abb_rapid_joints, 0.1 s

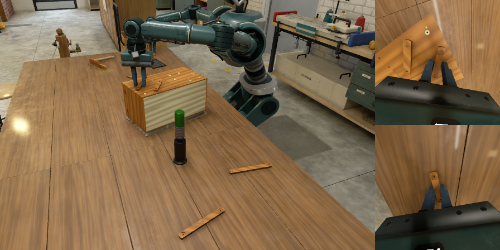R joints 95 70 -107 69 -84 79 -119, 469 -542 774, 1 0 -100, 89 46 1, 15. L joints 122 54 -118 76 -72 93 95, 511 393 943, 0 0 -100, 98 -22 0, 23. Torso joints 255. Base. Camera 436 1397 1373, -9 -84 -53, -99 11 0
T_ROB_R: MoveAbsJ [95.1,69.9,-106.9,69.0,-83.9,79.2,-119.4], vmax, fine, tool0;
T_ROB_R: g_MoveTo 14.8;
T_ROB_L: MoveAbsJ [122.5,53.8,-118.4,76.3,-71.9,93.4,95.5], vmax, fine, tool0;
T_ROB_L: g_MoveTo 22.6;
Set_torso [254.7];
Set_base [0.0,0.0,0.0];

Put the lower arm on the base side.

T_ROB_R: MoveAbsJ [96.3,70.2,-106.3,69.3,-84.2,80.9,-119.2], vmax, fine, tool0;
T_ROB_R: g_MoveTo 0.5;
T_ROB_L: MoveAbsJ [122.9,53.5,-118.1,75.8,-71.7,94.1,95.3], vmax, fine, tool0;
Set_base [-0.2,0.0,0.0];
